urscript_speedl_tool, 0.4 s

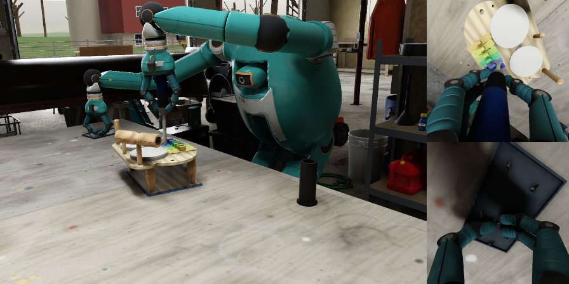R -489 380 1551, -1 100 0, 98 1 -18, 6, tips 0 -12 130, 12 11 131, -12 11 131. L -144 179 1040, 5 100 1, -99 4 14, 17, tips 0 18 145, 12 -18 146, -12 -15 147. Base. Camera 383, -1 26 96, 100 3 0

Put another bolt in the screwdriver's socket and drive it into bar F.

speedl(in_tool([0.000, 0.000, 0.000, 0.00, 0.00, 0.00]), a=5) # right
rq_move(242) # right
set_thumb([0.000, 0.000, 0.000]) # right
set_index([0.000, 0.000, 0.000]) # right
set_middle([0.000, 0.000, 0.000]) # right
speedl(in_tool([0.000, 0.000, 0.000, 0.00, 0.00, 0.00]), a=5) # left
rq_move(251) # left
set_thumb([0.000, 0.000, 0.000]) # left
set_index([0.000, 0.000, 0.000]) # left
set_middle([0.000, 0.000, 0.000]) # left
set_base([0.000, 0.000, 0.000])
